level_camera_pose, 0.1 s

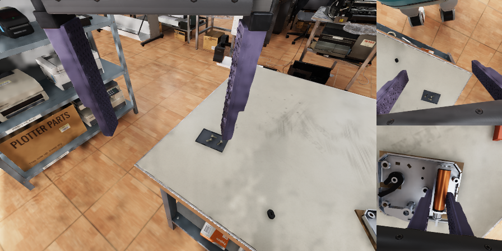R 545 502 68, 3 100 -4, -11 -4 -99, 27. L -25 150 154, 0 100 0, -100 0 4, 128. Base. Camera 1317, 0 70 71, 100 0 0
R636625267503600496489496401027 L494538288500600500400500504128 B500500500

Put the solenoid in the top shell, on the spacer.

R636626267503600496489497401000 L494537288
